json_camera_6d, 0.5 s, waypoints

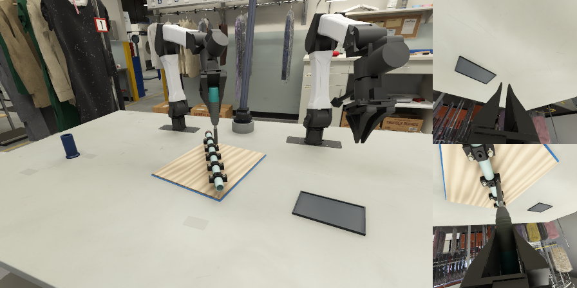R -7 -114 763, 13 92 -37, 99 -9 11, 31. L 376 -13 612, 2 100 -2, 100 -2 -7, 12. Camera 381, -4 -91 -41
{"right": {"position": [-0.007, -0.114, 0.763], "rotation": [-0.068, 0.377, 0.924, 0.989, -0.095, 0.111], "gripper": 0.031}, "left": {"position": [0.376, -0.013, 0.612], "rotation": [0.067, 0.017, 0.998, 0.998, -0.021, -0.067], "gripper": 0.012}}

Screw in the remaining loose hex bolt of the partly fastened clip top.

{"right": {"position": [-0.007, -0.112, 0.763], "rotation": [-0.067, 0.371, 0.926, 0.989, -0.097, 0.111], "gripper": 0.021}, "left": {"position": [0.376, -0.013, 0.611], "rotation": [0.068, 0.017, 0.998, 0.998, -0.021, -0.067], "gripper": 0.013}}
